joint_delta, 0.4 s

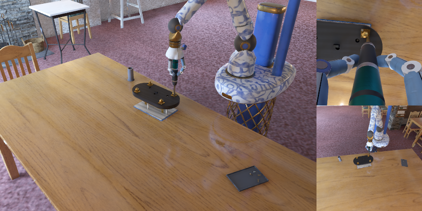R joints 58 16 26 122 -10 45 -95, 361 -211 252, -1 0 -100, 36 93 0, 19, tips 0 -24 145, 17 10 145, -6 7 144. Torso joints 597. Base. Camera 1382 713 933, -59 -60 -54, -72 70 0

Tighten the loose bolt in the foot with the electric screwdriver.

R497508497504494489505501t500529484i466476471m529481470
